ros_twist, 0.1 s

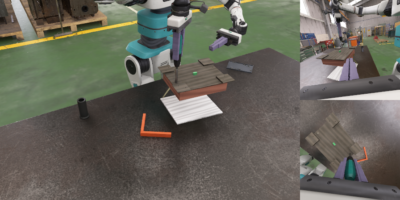R 474 -339 319, 0 0 -100, 34 -94 0, 27. L 399 11 214, 0 -99 -14, -100 0 0, 2. Base. Camera 1111 -1067 802, -60 54 -59, 67 74 0

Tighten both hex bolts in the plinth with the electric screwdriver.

right_twist: {linear: {x: -0.003, y: -0.009, z: -0.003}, angular: {x: 0.00, y: 0.00, z: 0.93}}
right_gripper: {position: 0.000}
left_twist: {linear: {x: 0.000, y: 0.000, z: 0.000}, angular: {x: 0.00, y: 0.00, z: 0.00}}
left_gripper: {position: 0.000}
cmd_vel: {linear: {x: 0.000, y: 0.000}, angular: {z: 0.00}}
